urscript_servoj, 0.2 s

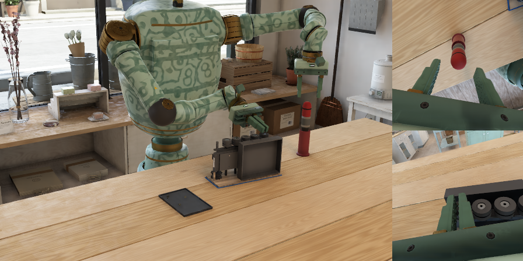R joints 57 -3 -95 98 19 -128 -45, 473 89 149, 96 -1 -27, 0 -100 1, 6. L joints 120 63 -111 113 129 -102 39, 450 315 230, 0 1 -100, -65 -76 -1, 56. Torso joints 296. Base. Camera 1655 -979 680, -78 53 -32, 56 83 1
servoj([1.0018, -0.0485, -1.6533, 1.7088, 0.3385, -2.2284, -0.7875]) # right
rq_move(241) # right
servoj([2.0859, 1.0932, -1.9360, 1.9645, 2.2553, -1.7748, 0.6843]) # left
rq_move(126) # left
set_torso([0.296])
set_base([0.000, 0.000, 0.0000])

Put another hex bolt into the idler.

servoj([0.9998, -0.0495, -1.6583, 1.7009, 0.3341, -2.2222, -0.7839]) # right
rq_move(255) # right
